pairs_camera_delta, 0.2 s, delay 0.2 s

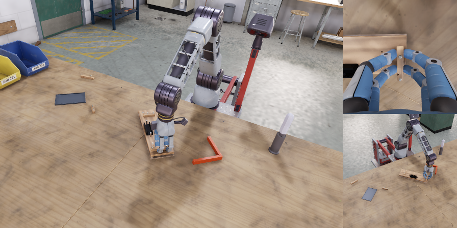R -35 133 1015, -9 80 60, 28 60 -75, 8, tips 18 -11 147, 18 13 146, -18 13 146, -18 -12 146. Base. Camera 764, 9 -80 -59

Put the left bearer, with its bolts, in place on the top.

position x=-1 y=+1 z=+2 grip=-8 thumb thumb_x=+0 thumb_y=+7 thumb_z=-3 index index_x=+0 index_y=-10 index_z=-3 middle middle_x=+0 middle_y=-7 middle_z=-3 ring ring_x=+0 ring_y=+8 ring_z=-3 | base forward=+0 left=+0 turn_left=+0.0
